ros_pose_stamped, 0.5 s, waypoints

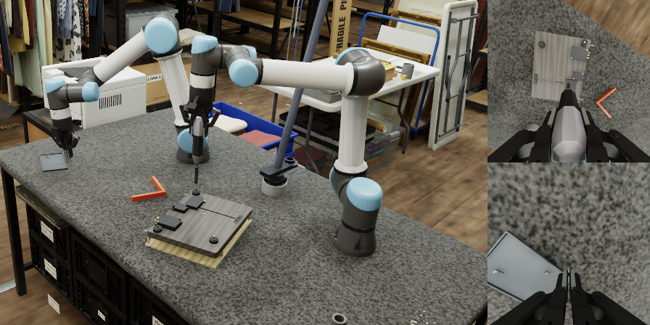R 519 -661 59, -6 15 -99, -35 92 16, 2. L 408 -22 359, 2 1 -100, 50 -87 0, 32. Camera 1482 1122 1032, -67 -59 -44, -69 72 9
right_pose: {position: {x: 0.5191, y: -0.6610, z: 0.0593}, orientation: {x: 0.182, y: -0.980, z: -0.077, w: 0.016}}
right_gripper: {position: 0.0021}
left_pose: {position: {x: 0.4081, y: -0.0217, z: 0.3589}, orientation: {x: -0.966, y: -0.259, z: -0.011, w: 0.001}}
left_gripper: {position: 0.0322}

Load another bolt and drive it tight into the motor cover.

right_pose: {position: {x: 0.5025, y: -0.5445, z: 0.0701}, orientation: {x: 0.048, y: -0.980, z: -0.178, w: 0.079}}
right_gripper: {position: 0.0005}
left_pose: {position: {x: 0.4081, y: -0.0215, z: 0.3602}, orientation: {x: -0.966, y: -0.259, z: -0.009, w: 0.001}}
left_gripper: {position: 0.0224}
